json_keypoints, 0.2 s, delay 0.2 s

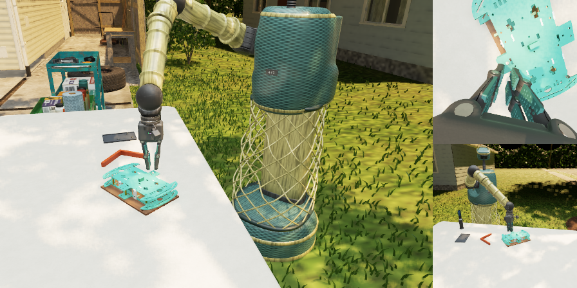R 899 -106 76, 5 3 -100, 65 -76 1, 14. Base. Camera 1633 642 599, -77 -50 -40, -56 83 3
{"arm": {"points": [893.5, -109.8, 196.2, 887.7, -93.1, 76.3, 910.3, -119.2, 76.5]}, "base": [0.0, 0.0, 0.000]}

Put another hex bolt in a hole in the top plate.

{"arm": {"points": [863.4, -150.4, 216.4, 860.5, -137.4, 96.2, 885.6, -154.8, 97.6]}}
